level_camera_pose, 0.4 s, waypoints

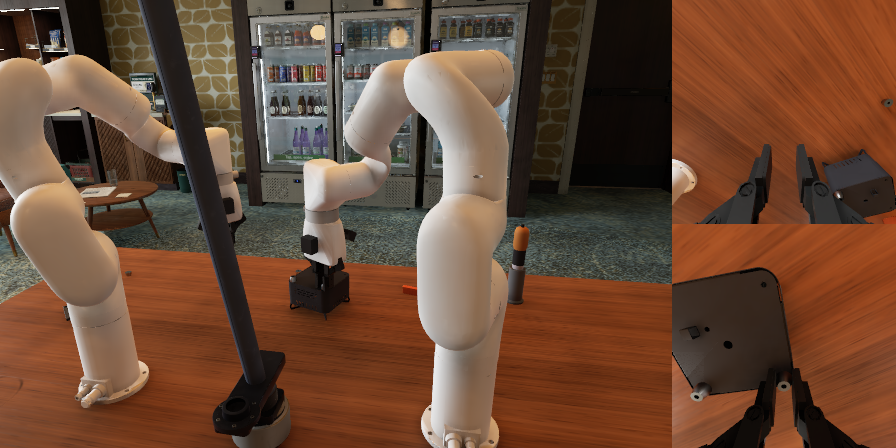R -38 471 965, 0 100 0, 74 0 -67, 16. L -298 412 1082, 0 100 0, 83 0 55, 26. Camera 582, -1 33 94, 100 2 0
R491618491500600500574500433016 L426603521500600500583500555026

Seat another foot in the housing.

R490619491500600500574500433026
